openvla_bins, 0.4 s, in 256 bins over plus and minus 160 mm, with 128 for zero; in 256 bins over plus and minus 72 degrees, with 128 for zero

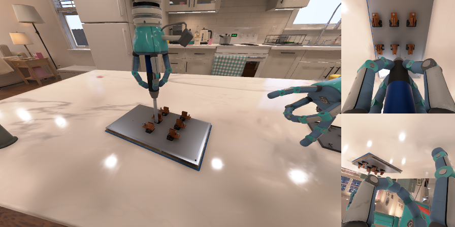R 293 15 280, -77 58 28, -17 24 -96, 0, tips 0 -4 110, 75 0 122, 0 6 111, -75 0 122. L -47 -83 316, 1 83 56, 33 53 -78, 23, tips 0 19 122, 18 0 122, 0 -18 121, -19 0 121. Base. Camera 262, 0 -83 -56

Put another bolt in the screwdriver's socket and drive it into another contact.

99 127 121 152 106 123 1 128 128 128 128 128 128 128 128 128 128 128 128 128 128 128 128 128 128 18 128 128 128 128 128 128 128 128 128 128 128 128 128 128 128
